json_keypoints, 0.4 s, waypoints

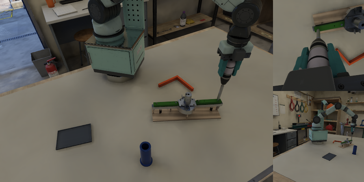R 167 541 227, 0 0 -100, 32 -95 0, 37. Camera 799 422 670, -68 -28 -68, -32 94 -7
{"arm": {"points": [166.3, 540.0, 346.9, 157.6, 567.3, 227.0, 175.5, 513.7, 226.8]}}

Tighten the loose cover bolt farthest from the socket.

{"arm": {"points": [168.7, 540.5, 346.0, 161.5, 563.1, 226.0, 176.4, 518.9, 225.9]}}
